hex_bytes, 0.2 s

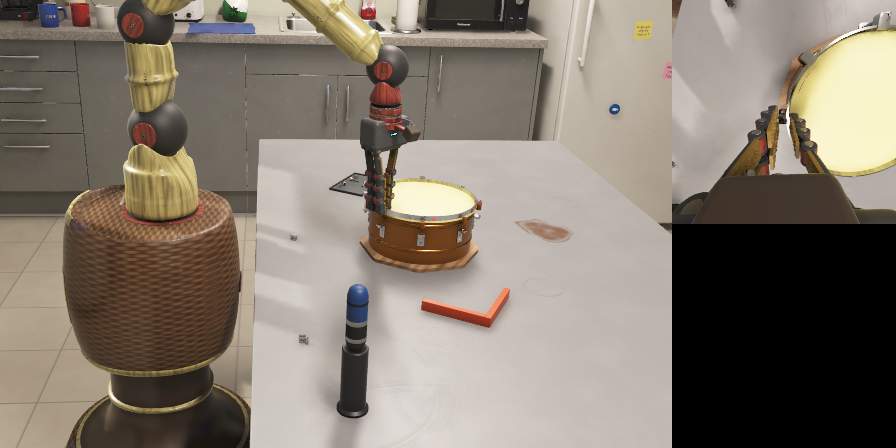R 111 561 1462, 1 100 0, 78 -1 63, 17. Base. Camera 694, 1 39 92, 100 -3 0

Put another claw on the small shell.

800800800800800800C4C800800800
